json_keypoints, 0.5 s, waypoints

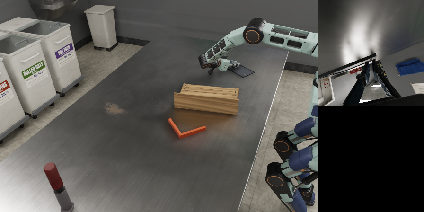R 525 -319 23, -43 -82 -39, 85 -51 12, 11. Base. Camera 193 1237 859, 41 -70 -59, -88 -46 -6
{"arm": {"points": [576.3, -221.1, 69.9, 511.5, -311.1, 21.5, 537.9, -326.7, 25.1]}, "base": [0.0, 0.0, 0.000]}

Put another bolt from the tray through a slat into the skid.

{"arm": {"points": [583.4, -225.6, 79.8, 506.7, -308.2, 32.4, 546.8, -332.2, 32.4]}, "base": [0.0, -0.1, 0.000]}
